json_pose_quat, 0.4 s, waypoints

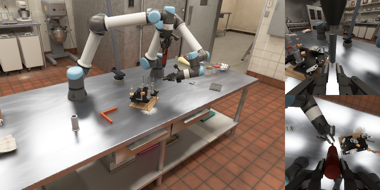R 400 163 382, -1 -1 -100, 26 -97 0, 37. L 417 178 153, -68 -67 -30, -71 71 0, 18. Camera 1461 -911 775, -68 56 -46, 62 79 4
{"right": {"position": [0.400, 0.163, 0.382], "rotation": [0.003, 0.991, 0.130, -0.005], "gripper": 0.037}, "left": {"position": [0.417, 0.178, 0.153], "rotation": [0.548, 0.308, -0.744, 0.225], "gripper": 0.018}}

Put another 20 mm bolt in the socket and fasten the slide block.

{"right": {"position": [0.399, 0.155, 0.388], "rotation": [0.003, 0.991, 0.133, -0.006], "gripper": 0.000}, "left": {"position": [0.423, 0.186, 0.153], "rotation": [0.545, 0.308, -0.746, 0.224]}}
